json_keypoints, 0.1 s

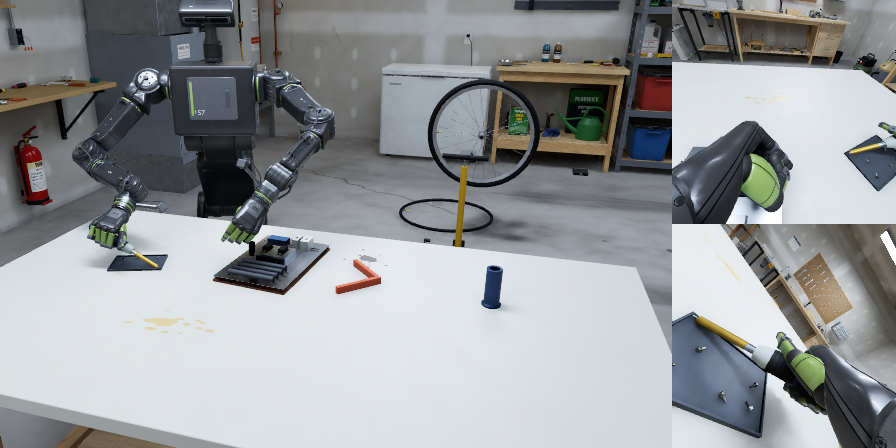R 595 -249 790, 32 -29 -90, 93 -7 36, 0, tips 65 97 78, 21 30 72, 5 28 62, -11 28 57, -27 37 70. L 638 95 857, -17 -61 -77, -98 15 10, 0, tips 21 -44 80, 17 -47 124, 6 -44 74, -10 -40 66, -22 -38 60. Base. Camera 2140 333 1476, -93 4 -36, 4 100 0
{"right": {"points": [556.0, -213.9, 897.8, 585.4, -248.1, 786.1, 604.0, -249.6, 793.3], "thumb": [64.9, 96.6, 77.6], "index": [21.0, 30.2, 72.3], "middle": [5.3, 28.5, 61.8], "ring": [-10.9, 27.8, 57.5], "little": [-27.3, 37.4, 70.1]}, "left": {"points": [658.7, 169.1, 949.7, 628.3, 96.9, 858.3, 647.9, 93.9, 856.3], "thumb": [21.5, -44.1, 80.4], "index": [17.3, -47.0, 124.1], "middle": [6.1, -43.5, 74.3], "ring": [-10.3, -40.1, 65.6], "little": [-22.2, -38.5, 59.6]}, "base": [0.0, 0.0, 0.000]}

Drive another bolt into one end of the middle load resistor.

{"right": {"points": [553.3, -215.0, 902.2, 582.1, -250.2, 790.6, 601.2, -251.7, 798.0], "thumb": [64.1, 95.8, 79.6], "index": [21.1, 29.6, 68.6], "middle": [5.5, 30.7, 58.9], "ring": [-10.9, 29.8, 54.4], "little": [-27.5, 38.7, 68.1]}, "left": {"points": [658.5, 168.8, 950.0, 628.1, 96.7, 858.5, 647.8, 93.7, 856.5], "thumb": [21.5, -44.1, 80.3], "index": [16.9, -46.9, 124.0], "middle": [6.2, -43.4, 75.0], "ring": [-10.3, -40.0, 65.5], "little": [-22.2, -38.4, 59.5]}, "base": [0.0, -0.1, 0.000]}
